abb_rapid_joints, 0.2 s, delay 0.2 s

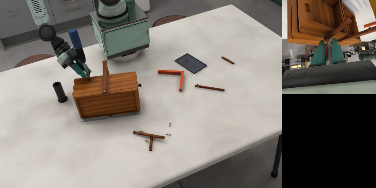R joints 103 53 51 126 19 24 -118, 313 -268 187, 59 43 -68, -59 81 0, 18. Camera 1239 -337 920, -67 22 -70, 39 92 -8
MoveAbsJ [102.6,53.4,50.8,126.0,19.0,23.9,-117.6], vmax, fine, tool0;
g_MoveTo 18.5;

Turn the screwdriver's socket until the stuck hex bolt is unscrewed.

MoveAbsJ [102.7,53.5,50.9,126.1,19.0,23.8,-117.7], vmax, fine, tool0;
g_MoveTo 0.0;
